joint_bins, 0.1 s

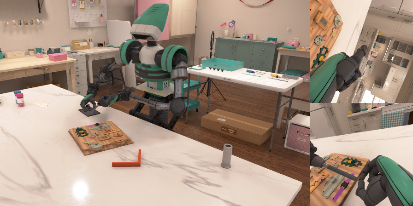R joints 16 54 -33 118 40 -27 68, 490 -102 80, 14 76 -64, 99 -10 9, 0, tips 18 39 106, 19 51 108, 7 45 66, -10 42 58, -22 41 53. L joints 29 26 -58 115 124 65 44, 537 38 235, 77 -32 56, -64 -46 62, 0, tips 66 -95 79, 22 -37 74, 5 -36 73, -11 -29 66, -28 -39 71. Torso joints 229. Base. Camera 1405 1267 713, -70 -63 -34, -68 74 2

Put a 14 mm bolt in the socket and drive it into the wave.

128 128 128 128 128 128 128 1 128 128 128 128 128 128 128 128 128 128 128 128 128 128 128 128 128 128 128 128 128 128 0 128 128 128 128 128 128 128 128 128 128 128 128 128 128 128 128 128 128 128
